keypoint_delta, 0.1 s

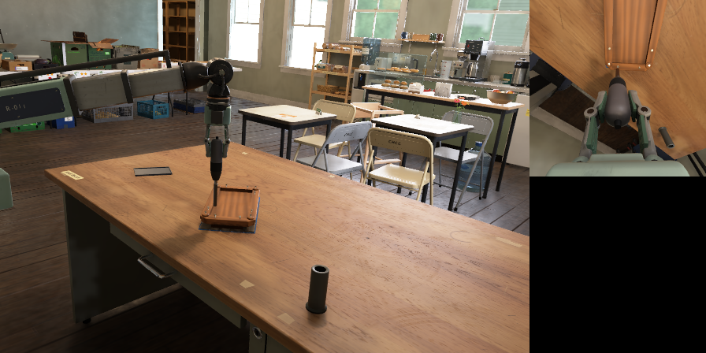R -120 333 1238, 0 100 0, 100 0 4, 34. Base. Camera 578, 2 31 95, 100 -6 0

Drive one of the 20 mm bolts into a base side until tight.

R500520503511500500491500499
